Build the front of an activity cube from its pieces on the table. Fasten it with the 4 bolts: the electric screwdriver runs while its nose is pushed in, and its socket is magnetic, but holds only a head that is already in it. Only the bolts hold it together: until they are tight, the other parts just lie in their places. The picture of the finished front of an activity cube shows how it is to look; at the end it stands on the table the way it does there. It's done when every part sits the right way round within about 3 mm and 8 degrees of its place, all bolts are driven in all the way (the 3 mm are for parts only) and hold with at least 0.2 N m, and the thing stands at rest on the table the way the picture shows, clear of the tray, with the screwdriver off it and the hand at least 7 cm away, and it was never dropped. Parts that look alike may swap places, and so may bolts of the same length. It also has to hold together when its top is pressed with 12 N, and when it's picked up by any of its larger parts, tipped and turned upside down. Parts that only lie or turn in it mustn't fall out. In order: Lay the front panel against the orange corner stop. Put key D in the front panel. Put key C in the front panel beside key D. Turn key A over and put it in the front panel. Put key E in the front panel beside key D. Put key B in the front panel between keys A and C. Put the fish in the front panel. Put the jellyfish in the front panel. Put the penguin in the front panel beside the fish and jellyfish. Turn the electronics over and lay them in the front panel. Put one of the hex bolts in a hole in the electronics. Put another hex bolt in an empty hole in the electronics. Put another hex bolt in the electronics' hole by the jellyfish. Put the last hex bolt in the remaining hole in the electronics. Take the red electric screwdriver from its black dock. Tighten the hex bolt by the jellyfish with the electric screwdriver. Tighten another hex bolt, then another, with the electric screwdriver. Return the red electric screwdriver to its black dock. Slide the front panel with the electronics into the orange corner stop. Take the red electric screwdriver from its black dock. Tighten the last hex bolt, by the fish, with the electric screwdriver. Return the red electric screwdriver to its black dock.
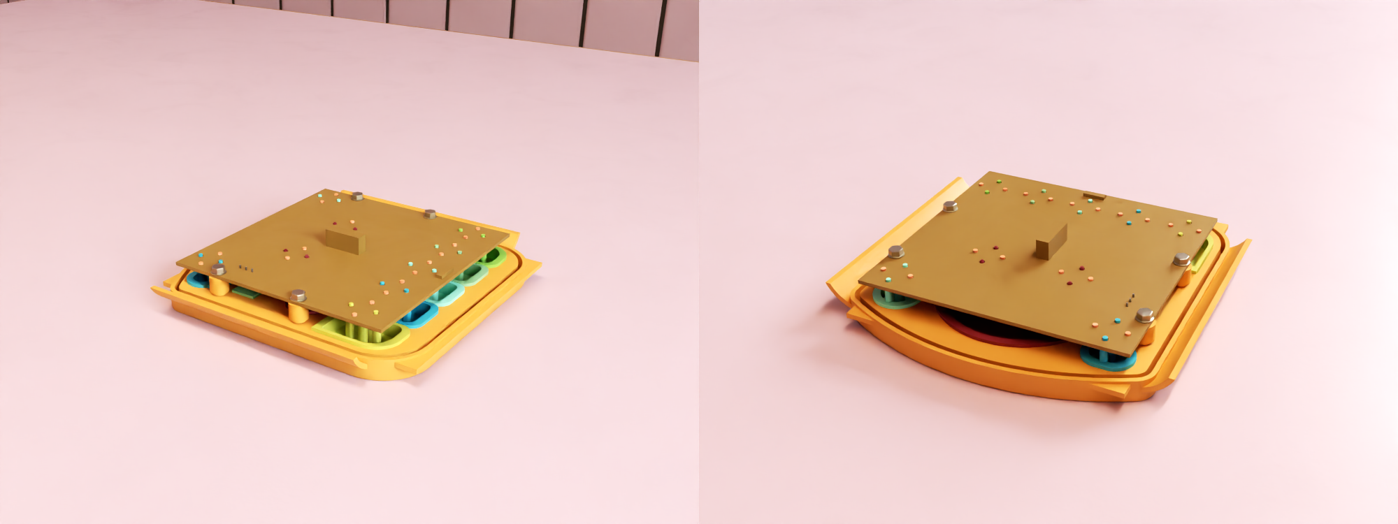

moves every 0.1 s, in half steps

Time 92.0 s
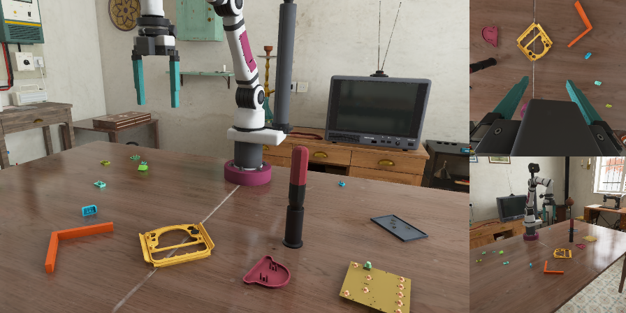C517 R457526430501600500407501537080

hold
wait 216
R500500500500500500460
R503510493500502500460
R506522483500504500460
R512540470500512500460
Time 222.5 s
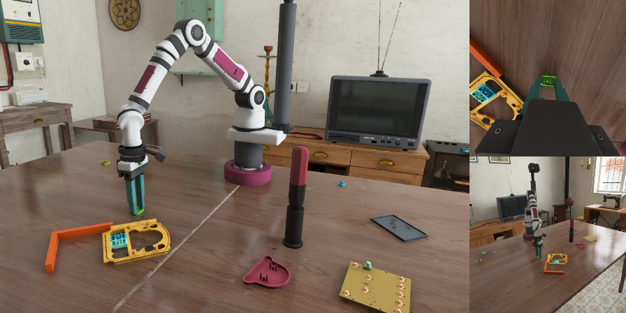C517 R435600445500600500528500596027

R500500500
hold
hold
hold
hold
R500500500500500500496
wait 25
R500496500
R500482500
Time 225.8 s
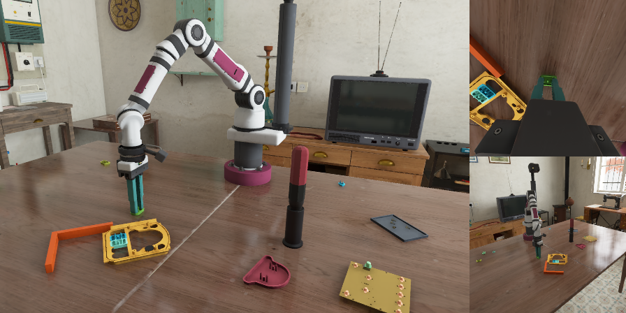C517 R435600445500600500528500596016

R503466495500504500500
R505452476501512498500
R508446455501522498500
R512460437500530500500
R515478425500536500500
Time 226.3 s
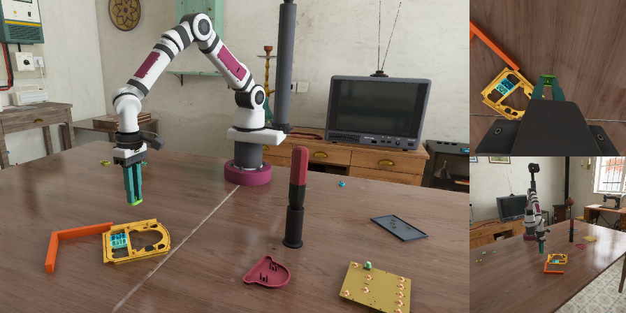C517 R437589437500600501541499591016

R514488423498536499500
R513492424498536499500
R511494428497536501500
R509496429497536501500
R509498427497536501500
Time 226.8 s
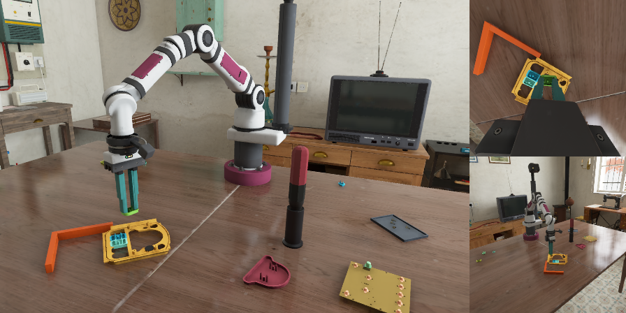C517 R439587419500600501566499575016

R510500425498538499500
R510502421497536501500
R510508421497534501500
R509520429496532500500
R506532443496526500500
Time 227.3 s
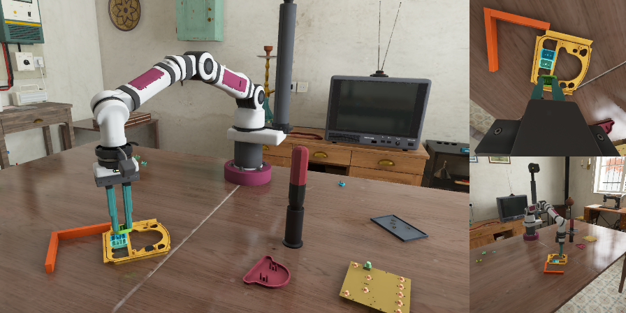C517 R442588398500600502588499547016

R502538463497516501500
R499536482497508501500
R498524495
hold
R498500499500500500500
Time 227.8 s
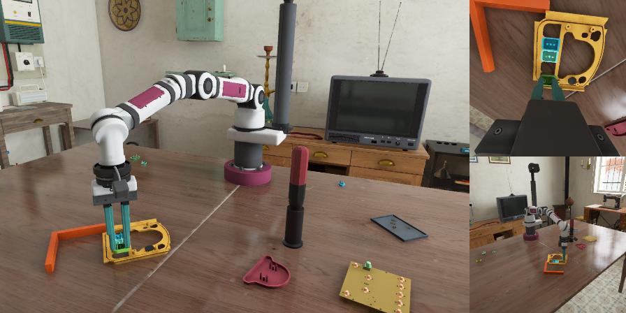C517 R442595394500600500592500540016

R500500500
hold
R500500500
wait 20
R500502500
R500504500
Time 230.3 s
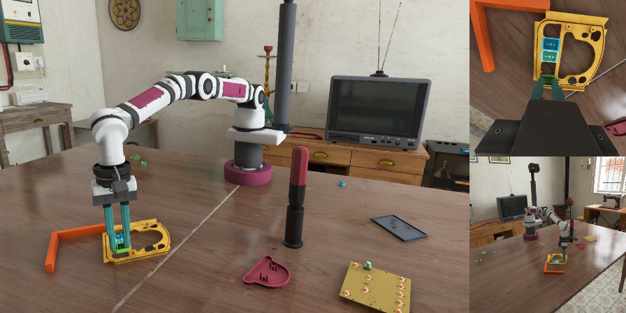C517 R442595394500600500592500540016

R497508501
R497510501
R499512502
R500512500
R498510499
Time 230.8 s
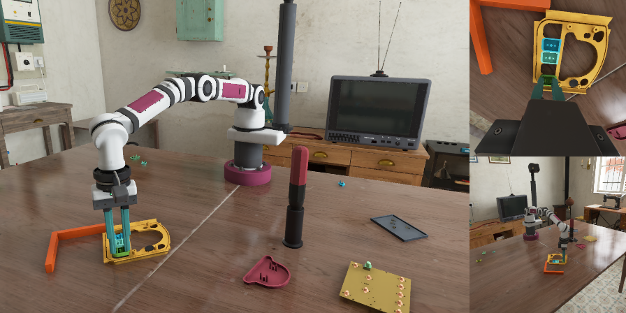C517 R442598394500600500592500540016

R498506499
R498506499
R500506500
R500506500
hold
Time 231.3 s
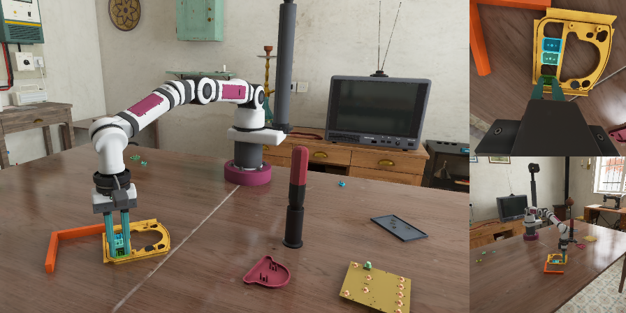C517 R442599394500600500592500540016

R503502499
R502502501500500500515
R500500500500500500506
hold
hold
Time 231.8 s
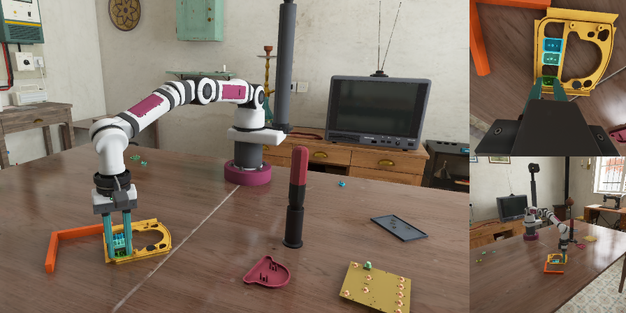C517 R442600394500600500592500540022

hold
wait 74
R500490500
R500472500500502500505
R491456515500506500500
R476450542500512500500
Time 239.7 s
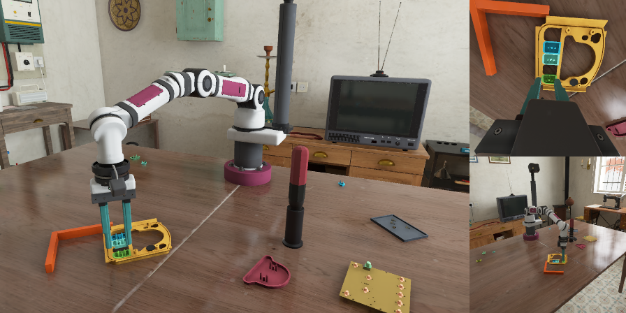C517 R441595395499600500592500538027

R462458568500516500500
R452472586503518499500
R447484595503518499500
R448488597503520499500
R450488598503520499500
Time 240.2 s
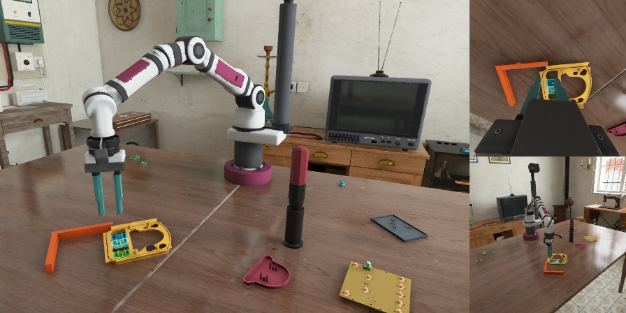C517 R429587419500600500598500521027

R450486603502520501500
R449486604502520501500
R450490603503520499500
R448494602503522499500
R451498601502522501500
